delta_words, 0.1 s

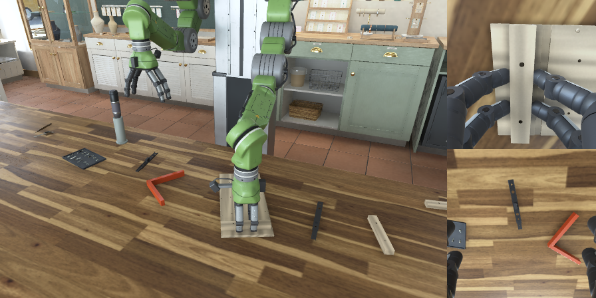R -267 333 1067, 0 100 0, 90 0 -43, 126, tips 18 -74 147, 18 74 147, -18 74 147, -18 -74 147. L 51 566 669, 1 100 1, -2 -1 100, 19, tips 18 17 146, 18 -18 146, -18 -18 146, -18 17 146. Base. Camera 589, -1 46 89, 100 1 0

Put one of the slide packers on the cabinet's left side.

R right 0 L down 1 tipaway 0 open 2t500502500i500499500m500498500r500501500 B500500500
